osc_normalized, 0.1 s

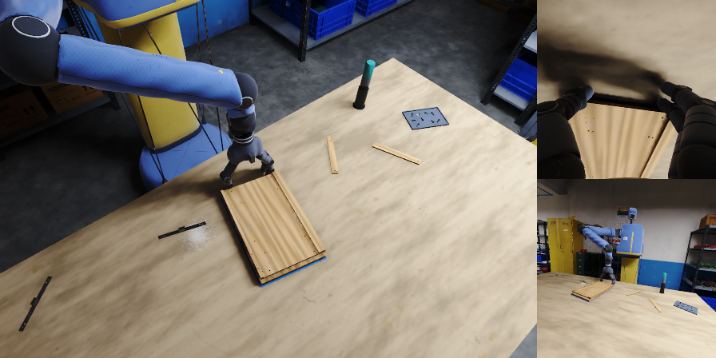R 734 -70 22, 6 0 -100, 12 99 1, 110, tips 0 -67 176, 15 66 178, -15 66 178. Base. Camera 1322 -445 954, -47 37 -80, 61 79 1

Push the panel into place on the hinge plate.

[0.009, -0.002, 0.000, 0.000, 0.000, 0.000, -0.44, 0.000, 0.000, 0.000, 0.000, 0.000, 0.000, 0.000, 0.000, 0.000, 0.000, 0.000, 0.000]
